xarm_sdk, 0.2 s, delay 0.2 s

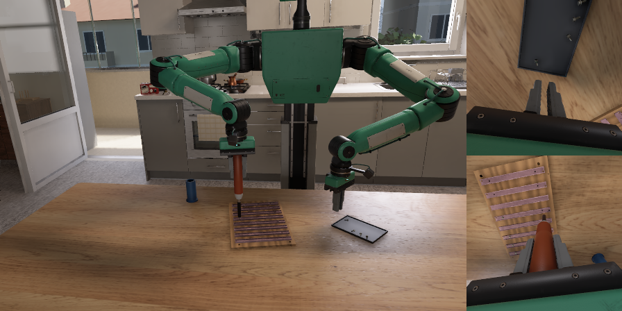R 584 -206 191, -2 -1 -100, 21 -98 0, 29. L 526 124 55, 0 -2 -100, 79 -62 1, 10. Base. Camera 1617 -32 606, -93 -17 -32, -17 99 -4
right.set_servo_cartesian([584.4, -205.8, 190.9, 179.8, 1.1, 12.1])
right.set_gripper_position(226)
left.set_servo_cartesian([525.6, 124.2, 55.1, 179.2, 0.8, 51.8])
left.set_gripper_position(79)
base.move(0.0, 0.0, 0.0)

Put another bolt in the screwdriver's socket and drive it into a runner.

right.set_servo_cartesian([583.9, -205.0, 192.3, 179.8, 1.1, 12.1])
right.set_gripper_position(0)
left.set_servo_cartesian([523.8, 144.8, 27.1, 180.2, 0.2, 68.9])
base.move(0.0, -0.1, 0.0)
